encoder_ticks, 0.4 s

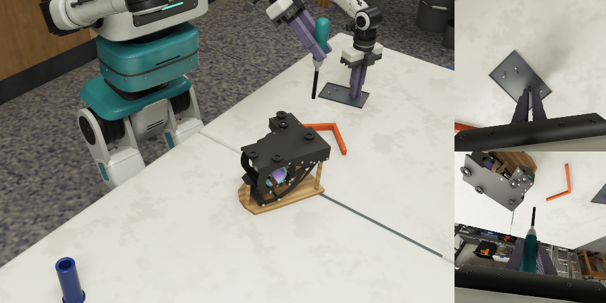R joints 115 -10 -92 80 -109 73 -105, 518 198 340, 66 26 -70, -37 93 0, 29. L joints 45 82 -61 86 86 -73 -7, 393 550 19, 1 0 -100, 18 98 0, 8. Torso joints 332. Base. Camera 1258 -737 971, -59 51 -63, 64 77 2
3353,1938,1005,2962,813,2878,850,29,2563,2981,1355,3025,3021,1212,1966,8,332,0,0,2048

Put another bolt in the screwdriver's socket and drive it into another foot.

3353,1938,1006,2961,813,2879,850,0,2558,2976,1353,3018,3020,1221,1963,0,332,0,0,2048
